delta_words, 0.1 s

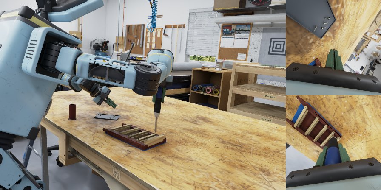R 90 239 1136, 0 100 -1, 98 0 22, 32. L -151 351 1415, 76 63 18, 54 -75 38, 2. Base. Camera 447, 1 19 98, 100 -6 0

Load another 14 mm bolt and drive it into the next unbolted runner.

R up 1 close 32 L right 3 up 9 near 12 tipaway 18 cw 11 tipright 3 open 1 B500500500
